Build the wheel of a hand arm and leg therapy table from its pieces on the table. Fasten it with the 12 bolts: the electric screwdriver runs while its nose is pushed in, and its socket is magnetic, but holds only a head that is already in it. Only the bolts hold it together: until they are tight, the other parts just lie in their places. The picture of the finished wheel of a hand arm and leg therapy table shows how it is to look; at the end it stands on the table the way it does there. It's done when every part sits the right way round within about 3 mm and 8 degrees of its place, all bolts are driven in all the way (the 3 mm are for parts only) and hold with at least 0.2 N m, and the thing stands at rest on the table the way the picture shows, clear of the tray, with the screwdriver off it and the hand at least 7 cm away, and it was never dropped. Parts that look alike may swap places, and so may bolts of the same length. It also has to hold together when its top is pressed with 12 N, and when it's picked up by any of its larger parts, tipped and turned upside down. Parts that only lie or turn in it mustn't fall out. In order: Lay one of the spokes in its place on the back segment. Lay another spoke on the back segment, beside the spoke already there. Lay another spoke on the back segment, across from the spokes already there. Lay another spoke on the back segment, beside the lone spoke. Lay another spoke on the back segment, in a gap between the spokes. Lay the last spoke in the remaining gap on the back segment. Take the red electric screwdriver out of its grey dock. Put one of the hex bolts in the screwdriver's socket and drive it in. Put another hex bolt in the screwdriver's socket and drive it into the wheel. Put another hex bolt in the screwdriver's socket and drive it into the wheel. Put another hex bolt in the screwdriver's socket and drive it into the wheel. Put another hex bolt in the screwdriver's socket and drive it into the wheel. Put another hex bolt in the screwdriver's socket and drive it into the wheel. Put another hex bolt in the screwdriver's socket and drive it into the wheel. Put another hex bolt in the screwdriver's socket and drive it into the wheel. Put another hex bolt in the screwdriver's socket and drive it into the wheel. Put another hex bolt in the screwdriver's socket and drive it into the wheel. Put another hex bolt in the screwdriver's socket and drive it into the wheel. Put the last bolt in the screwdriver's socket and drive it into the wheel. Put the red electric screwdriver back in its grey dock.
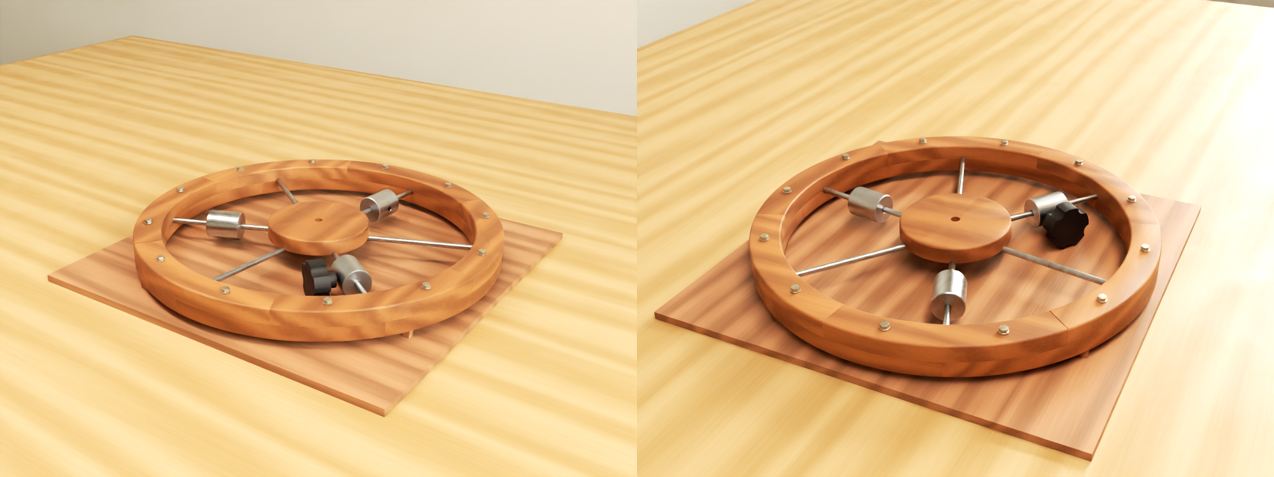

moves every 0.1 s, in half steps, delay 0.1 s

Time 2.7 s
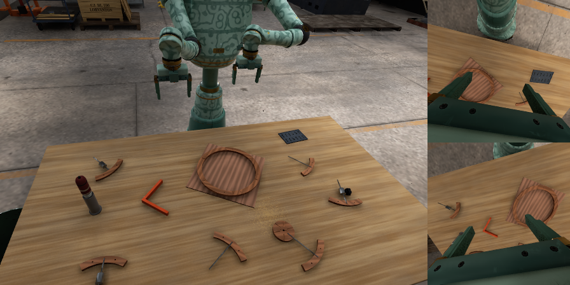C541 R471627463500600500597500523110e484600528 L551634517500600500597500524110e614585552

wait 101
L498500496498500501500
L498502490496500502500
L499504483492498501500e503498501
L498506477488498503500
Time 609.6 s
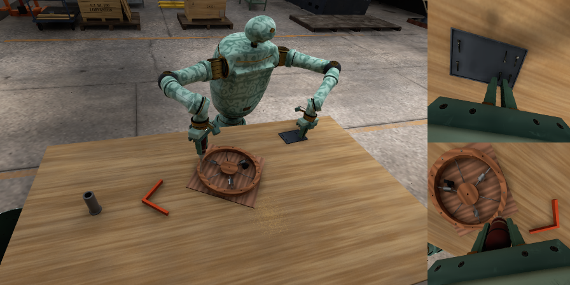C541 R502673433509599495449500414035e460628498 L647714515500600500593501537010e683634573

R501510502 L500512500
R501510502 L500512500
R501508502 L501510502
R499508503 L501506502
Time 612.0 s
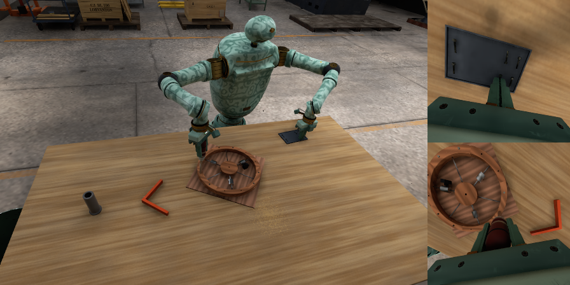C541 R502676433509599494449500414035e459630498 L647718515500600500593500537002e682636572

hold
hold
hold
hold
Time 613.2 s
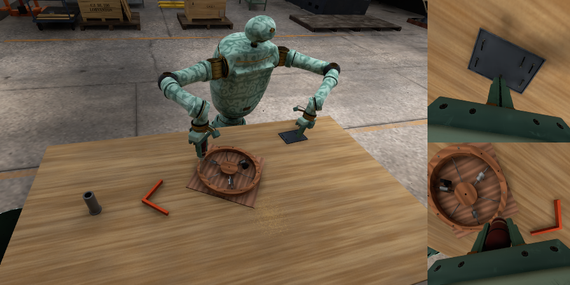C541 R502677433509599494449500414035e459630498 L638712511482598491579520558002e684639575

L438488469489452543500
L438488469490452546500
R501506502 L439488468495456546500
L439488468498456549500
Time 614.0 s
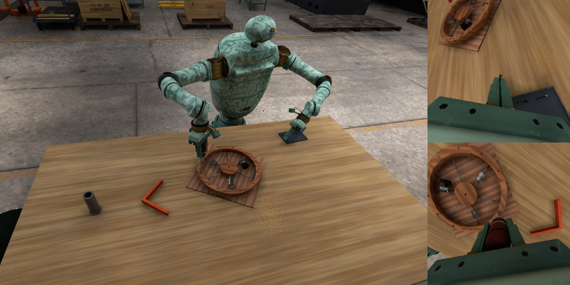C541 R502677433509599494449500414035e459630498 L612707497437567461500551586002e683662581

L439478468510470557500e474564501
Re500496500 L440476470513472558500
L443482471514476560500
R498504501 L443480467515480561500
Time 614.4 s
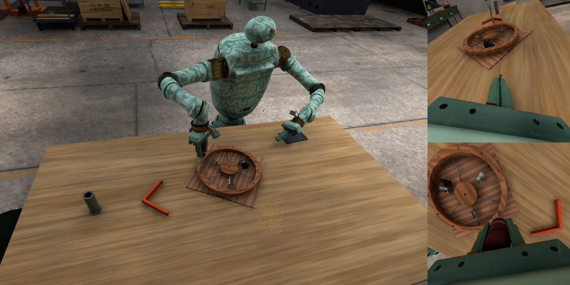C541 R502677433509599495449500414035e459629498 L599702490422540452463534587002e675675581

L446486472516482559500
L450486477515486552500
R500506500 L459488483511490543500
L471492489508492532500
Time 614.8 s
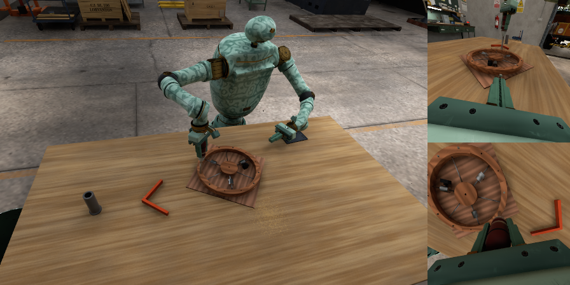C541 R502677433509599495449500414035e459629498 L589699485417514446447506584002e663689580

R498508501 L484496494506494517500
hold
hold
R500506500
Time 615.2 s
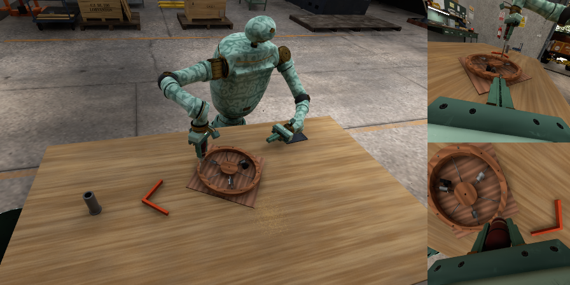C541 R502677433509599495449500414035e459629498 L587698484417509444444500583002e661692581

hold
R500506500
R500506500
hold
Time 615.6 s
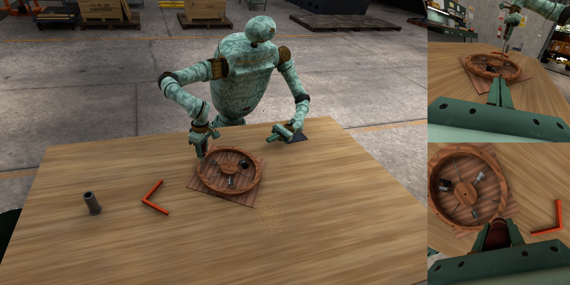C541 R502677433509599495449500414035e460629498 L587698484417509444444500583002e661691581

hold
R500506500
hold
hold
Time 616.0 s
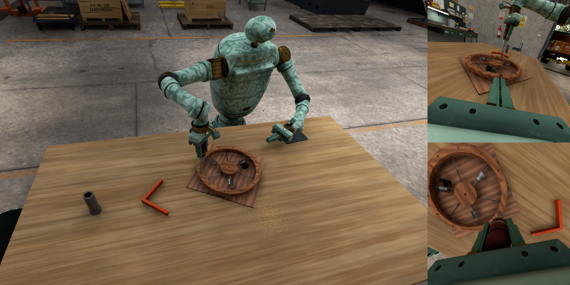C541 R502677433509599495449500414035e460629497 L587698484417509444444500583002e661691581

R499506503
hold
hold
R500506500
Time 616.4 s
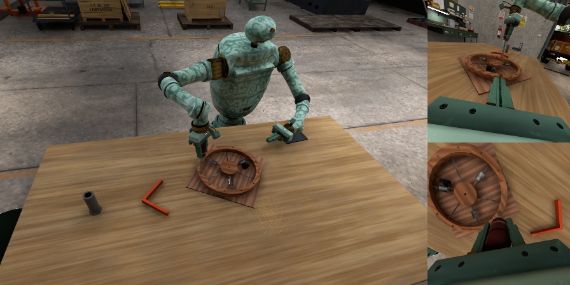C541 R502678433509599494449500414035e459629498 L587698484417509444444500583002e661691581

hold
hold
hold
hold
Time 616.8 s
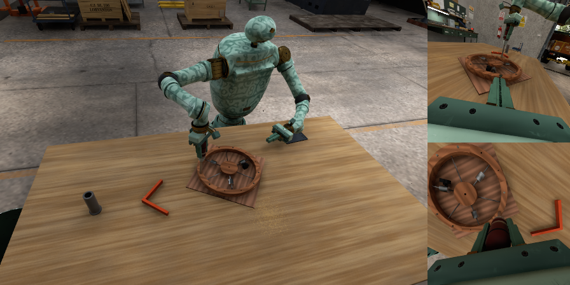C541 R502678433509599495449500414035e460629498 L587698484417509444444500583002e661691581

hold
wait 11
R500500500500498500500
R500492500500496500500
R498488501500496500500
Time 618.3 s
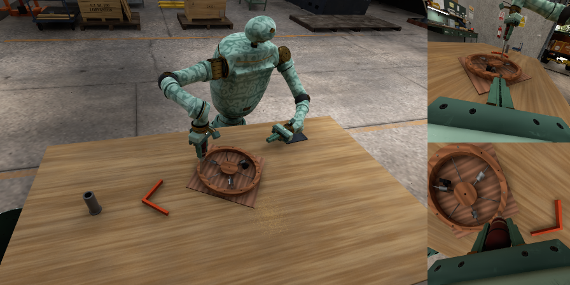C541 R502677433509600495450500413035e460629497 L587698484417509444444500583002e661692581

R499484503499496498500
R499482503
R499490503
hold
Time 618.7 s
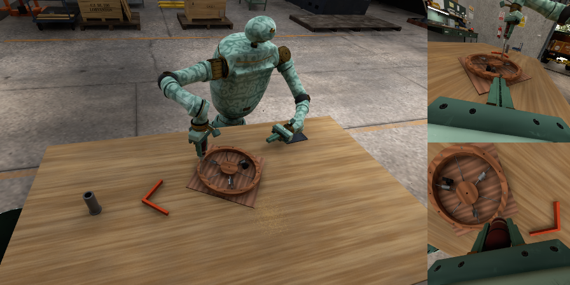C541 R502675433510599495452500412035e459629498 L587698484417509444444500583002e661691581

hold
hold
hold
R501492502
R501486502
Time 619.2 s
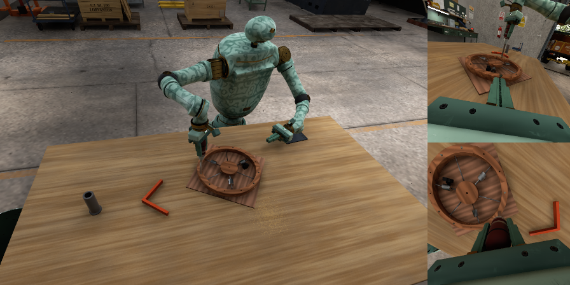C541 R502675433509599495452500412035e459629498 L587698484417509444444500583002e661691581

R510476507500502500500
R526468514500504500500
R547466525500510500500
R565468536500516500500
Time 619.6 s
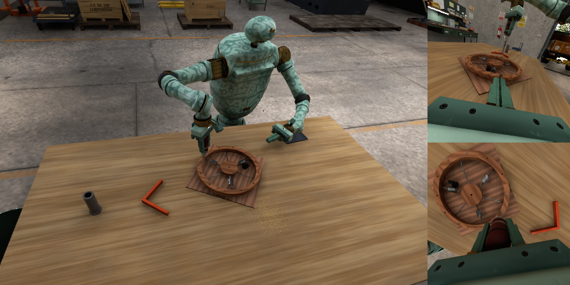C541 R506670435509599495450500414035e460627497 L587698484417509444444500583002e661691581

R575472545500518500500
R582476550502520499500
R588478552502522499500
R592480553500522500500e534478478
